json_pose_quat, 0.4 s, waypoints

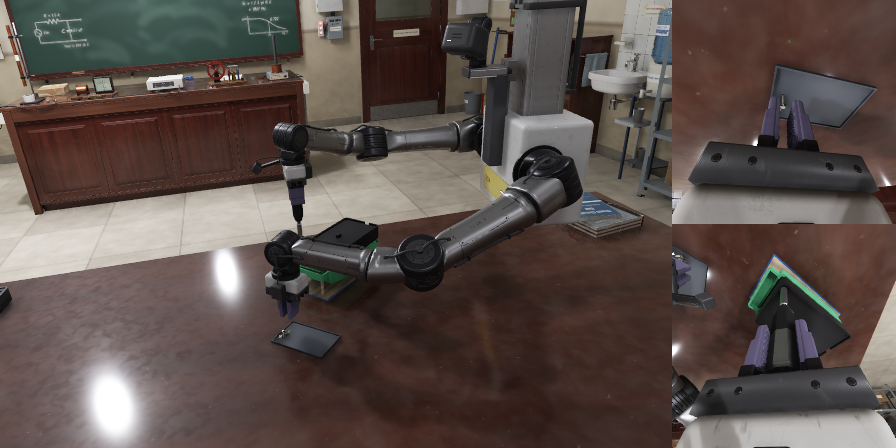R 652 -8 272, -1 0 -100, 14 -99 0, 29. L 687 235 63, 2 1 -100, -85 52 -1, 13. Base. Camera 592 1327 779, -3 -91 -41, -100 6 -6
{"right": {"position": [0.652, -0.008, 0.272], "rotation": [0.001, -0.998, -0.070, 0.002], "gripper": 0.029}, "left": {"position": [0.687, 0.235, 0.063], "rotation": [0.011, -0.488, 0.873, 0.002], "gripper": 0.013}, "base": [0.000, 0.000, 0.000]}

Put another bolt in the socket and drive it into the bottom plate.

{"right": {"position": [0.651, -0.008, 0.266], "rotation": [-0.001, -0.998, -0.069, 0.002], "gripper": 0.000}, "left": {"position": [0.686, 0.235, 0.062]}}
